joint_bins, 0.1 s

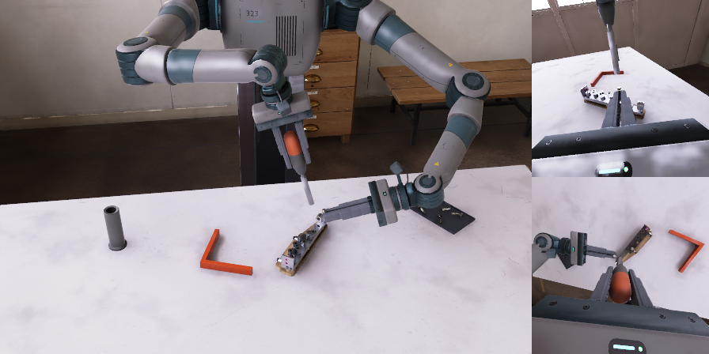R joints 92 15 -82 85 -81 84 68, 632 53 251, -4 27 -96, 3 -96 -27, 35. L joints 64 47 -89 79 -20 52 -104, 630 134 78, 0 -96 -29, -100 0 1, 4. Torso joints 673. Base. Camera 1829 -33 1032, -82 1 -57, 1 100 -1

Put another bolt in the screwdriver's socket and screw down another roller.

128 128 128 128 128 128 128 50 128 128 128 128 128 128 128 0 128 128 128 128
